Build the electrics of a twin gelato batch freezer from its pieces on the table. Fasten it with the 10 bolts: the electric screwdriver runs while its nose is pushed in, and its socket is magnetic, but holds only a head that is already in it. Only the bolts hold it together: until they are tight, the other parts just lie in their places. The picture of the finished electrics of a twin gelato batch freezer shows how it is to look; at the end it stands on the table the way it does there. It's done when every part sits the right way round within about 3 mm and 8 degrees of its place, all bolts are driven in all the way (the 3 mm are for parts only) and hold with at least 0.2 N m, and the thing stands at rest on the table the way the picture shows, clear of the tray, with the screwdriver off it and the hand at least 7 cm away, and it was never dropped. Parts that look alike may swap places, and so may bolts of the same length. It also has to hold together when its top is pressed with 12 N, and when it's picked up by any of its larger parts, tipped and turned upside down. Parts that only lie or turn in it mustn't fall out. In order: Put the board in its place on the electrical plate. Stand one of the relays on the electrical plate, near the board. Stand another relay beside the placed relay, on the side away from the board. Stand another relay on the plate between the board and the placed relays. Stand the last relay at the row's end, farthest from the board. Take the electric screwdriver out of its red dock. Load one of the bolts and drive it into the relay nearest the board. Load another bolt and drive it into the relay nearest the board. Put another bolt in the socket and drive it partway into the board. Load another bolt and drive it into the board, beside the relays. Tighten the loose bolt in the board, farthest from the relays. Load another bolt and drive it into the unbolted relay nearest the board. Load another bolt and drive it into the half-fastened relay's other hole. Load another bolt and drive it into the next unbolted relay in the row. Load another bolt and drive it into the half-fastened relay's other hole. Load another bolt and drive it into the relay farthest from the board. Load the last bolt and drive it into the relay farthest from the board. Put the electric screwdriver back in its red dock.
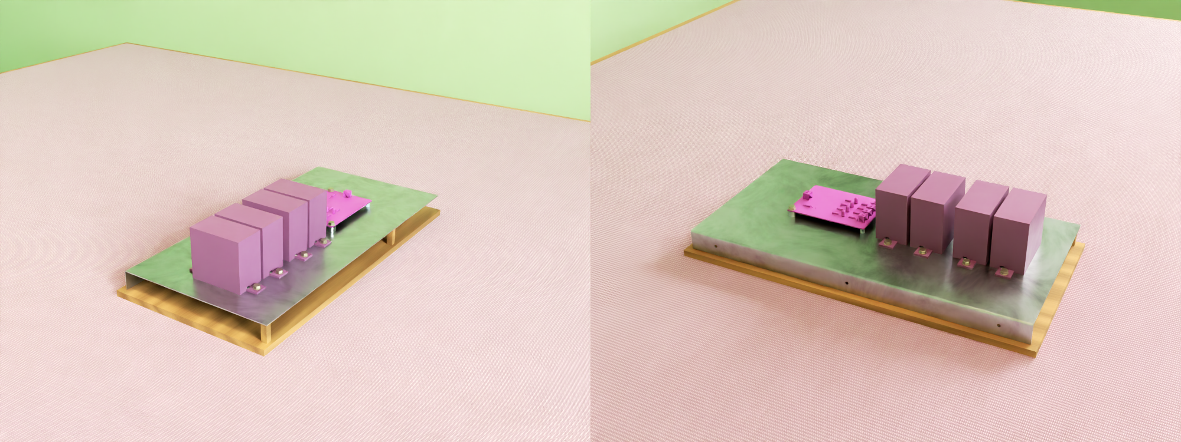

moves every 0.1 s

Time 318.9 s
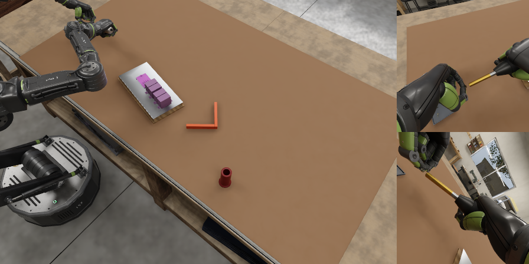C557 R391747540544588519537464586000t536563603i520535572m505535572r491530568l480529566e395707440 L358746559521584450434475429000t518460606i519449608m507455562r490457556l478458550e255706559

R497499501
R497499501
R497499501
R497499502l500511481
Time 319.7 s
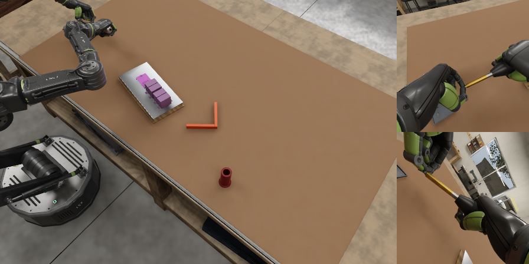C557 R389747542544588519537464585000t536563603i520535572m506535572r491530568l480529566e394708442 L358746559521584450434475429000t518460606i519449608m507455562r490457556l478458550e255706559

R496499502
R496500502
R495500502
R495501502m500506478l499510482
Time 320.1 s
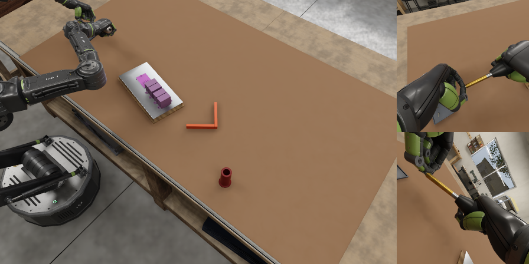C557 R389748542543588519537463585000t536563603i520535572m506535572r491530568l480529566e394708443 L357747560521584450434474429000t518460606i519449608m507455562r490457556l478458550e254706559

R495501502
R494500502
R494500502499500499500
L502497496
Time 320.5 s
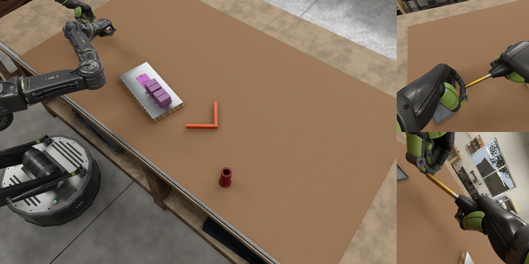C557 R388748543543588519537463585000t536563603i520535572m506535572r491530568l480529566e394709444 L357747560521584450434474429000t517460606i519449608m507455562r490457556l478458550e254706559

hold
L502498496
Ri502508481
hold
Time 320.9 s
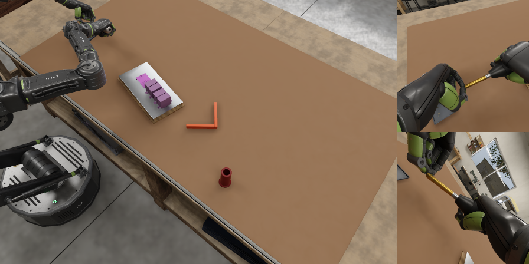C557 R388748543544588519537463585000t536563603i520535572m506535572r491530568l480529566e394709444 L357747560521584450434474429000t518460606i519450608m507455562r490457556l478458550e254706559

Li503512493
Lt502485491i503514491
hold
Lt502487492i503512492
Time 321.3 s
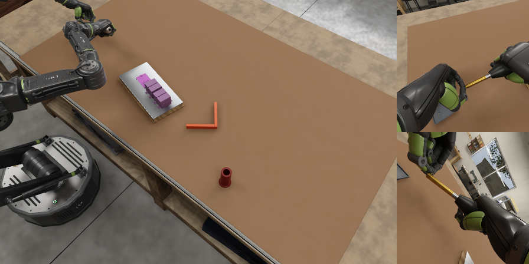C557 R388749543544588519537463586000t536563603i520535572m506534572r491530568l480529566e394709444 L357747560521584450434474429000t518460606i519451607m507455562r490457556l478458550e254706559

R496498501 Lt501489494i502509494
R497497500 Lt501492496i502507496
R498497499 Lt501494497i501505497m500500501l501500501
R498497498i501508481 Lt501495497i501504497m500500502r500501501
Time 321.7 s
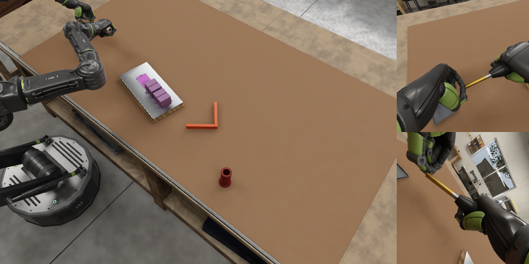C557 R389749543544588519537464586000t536563603i520535572m506534572r491530568l480529566e394709444 L357747560521584450434474429000t518460607i519451608m507455563r490457556l478458551e254706559

R499496498l498510482 Ll501501501
R500496497
R502496496 Lt501496498i501504498r500500501
R503495495 Lt500496498m500500501l500500501
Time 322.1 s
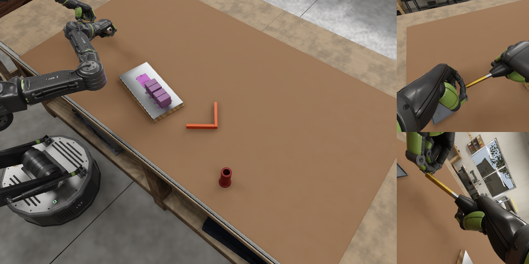C557 R390748541544588518537464586000t536563603i520535572m506534572r491530568l480529566e394709442 L358747559521584450434475429000t518460607i520450608m507455564r490458557l479459552e255706559

R505495495l499511482 Lr500500501
R505495495 Li500503498m500501502r500501501l500500502
R504496495e502495496 Lt500497499i499501499m500501502r500501502l501501502
Rm500506479 Lm500501503r500501503l501501502e501497500
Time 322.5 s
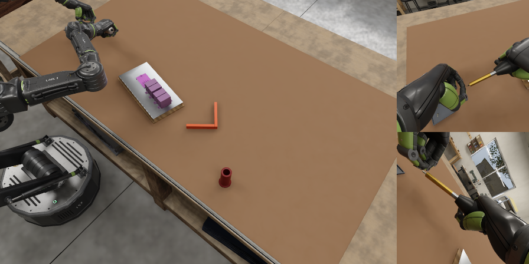C557 R392747540544588519536463586000t536563603i520535572m506534572r491530568l480529566e395707440 L358747559521584450434475429000t517460607i519450608m507456566r490458559l478459554e255706559

R500497498 Li500501499m500500503l501501502
Ll500500501
hold
hold
Lm500500499
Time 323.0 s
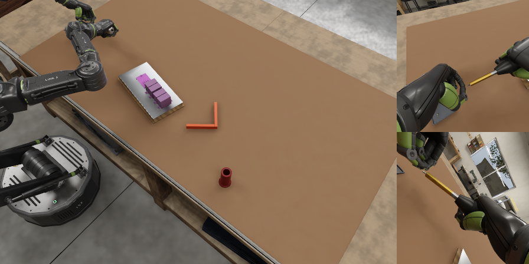C557 R392747540544588518537464586000t536563603i520535572m505534572r491530568l480529566e395706440 L358747559521584450434475429000t517459607i519449608m507456568r490459561l479460555e255705559

hold
Lr500500499
Ri501508482
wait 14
Ri502508482
hold
hold
hold
hold
Rm499506479
hold
Ri501508482
hold
hold
Rm500506479r500509479
hold
hold
hold
hold
hold
hold
hold
hold
Rr499509479
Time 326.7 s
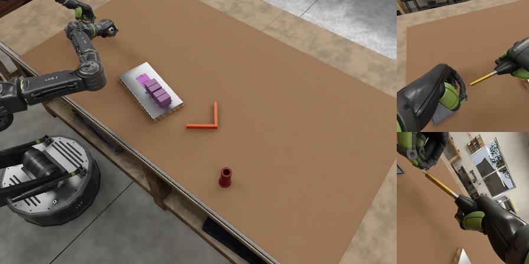C557 R392747540544588518537464586000t536563603i520535572m506534572r491530568l480529566e395706440 L358747559521584450434475429000t517459607i519449608m507456568r490459560l479460555e255705559

hold
hold
Rm500506479
hold
hold
hold
hold
hold
Rm501506479
hold
hold
hold
hold
hold
hold
Rm500506479
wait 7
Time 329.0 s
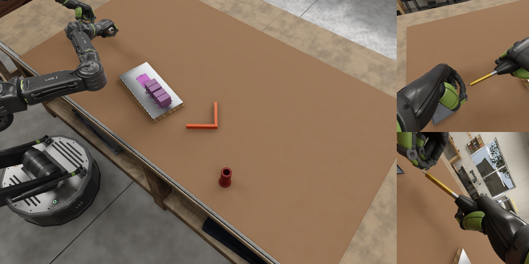C557 R392747540544588518537464586000t536563603i520535572m506534572r491530568l480529566e395706440 L358747559521584450434475429000t517459607i519449608m507456568r490459560l479460555e255705559

hold
hold
hold
Rm499507479
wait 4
Rl498510483
Rm500506479
hold
hold
hold
Rl499510482
hold
hold
R500498498 L498500500501499500500t501494497i501505497
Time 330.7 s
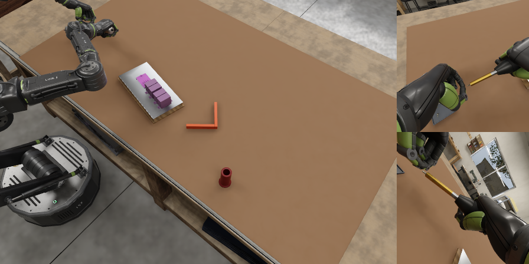C557 R392747540544588518537464586000t536563603i520535572m505534572r491530568l480529566e395706440 L358747559521584450434475429000t517459607i519449608m507456568r490459560l479460555e255705559

R502497496 L496501502502497501500t502491495i502508495m500500499l500500499
R507494490498500499500 L492505506504495503500t501493495i501506495m499500500
R512490482496501497500 L488510510507492504500t500498497i500500498m500500502r500500502l500500502
R518488473493502494500m501507479 L486514514509489504500t500504499i499494500m500500502r500501505l500500502
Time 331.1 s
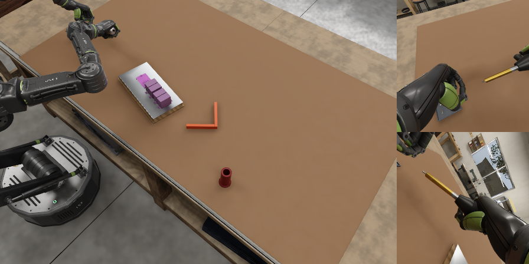C557 R396744534548587515536466587000t536563603i520535572m505534572r491530568l480529566e396705436 L354750563521589459442478421000t517459606i519449607m507456569r490459561l478460556e253704559

R523487465491503491500 L485516517509488504500t500506501i499492501m500500502
R526486461489504490500 L484516517510488505500t500505501i499494501m500500502l500500502
R526485459488504489500 L484517516510487505500m500500502r500500502
R525485458487504489500e503487476 L483516516510487503500m500500502r500500501
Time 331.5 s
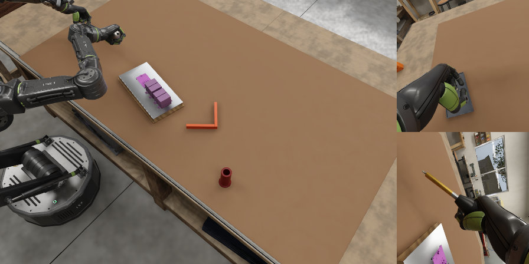C557 R408739517561579498536474590000t536563603i520535572m506534572r491530568l480529566e399701426 L348758571521595476460486409000t517464606i518442608m507456571r490460566l478460558e250704560

R525486458486504488500 L482517516511487502500m500500502l501501502
R524485459486504488500 L482517516510487502500m500500502e499502500
R524486459487505488500m500507480 L484518516509487502500m500500502
R524486460487505488500 L487517514509489501500
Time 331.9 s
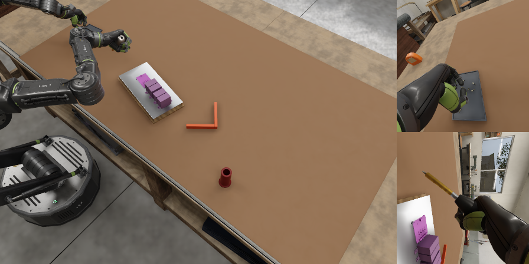C557 R419733501573566482537484591000t536563603i520535572m506534572r491530568l480529566e400695415 L342764578522597492476498403000t517464606i518442608m507457573r490460566l479461560e249705560

R524489461486505488500 L489520508507492501500
R523487463486504487500 L493513504504495500500
R522488464486504487500 L496510502502497500500
R522490464486505488500 L498505501
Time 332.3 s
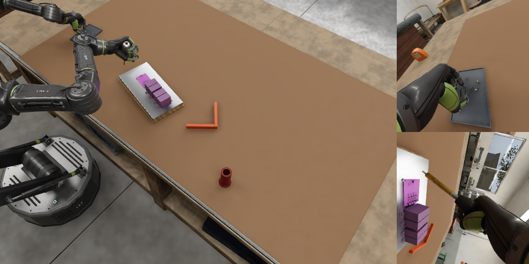C557 R431728482583542463542497591000t536564603i520535572m506534572r491530568l480529566e399695405 L339772581521598501485505401000t517464606i518442608m507457574r490460566l479461560e249709560

R523491464487505488500
R521494466487504488500t497510494
R519497469488504488500
R515503476490503490500m499507480l499511482
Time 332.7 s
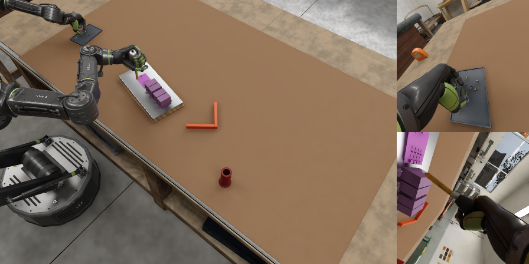C557 R441726467586519452547506588000t536564603i520535572m506534572r491530568l480529566e398697397 L339772581521598501485505401000t517464606i518442608m507457574r490460566l479461560e249709560

R511511485492502493500
R506517494494502495500
R502520500497501497500
R500518503
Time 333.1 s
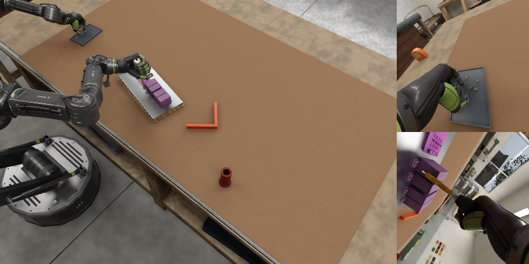C557 R444734465586509450550509586000t536563603i519535572m505534572r491530568l480529566e399700397 L339772581521598501485505401000t517464606i518442608m507457574r490460566l479461560e249709560

R499512501500500500500
R499506501
Rm500507480e500498504
Rl499510482 Le502497501
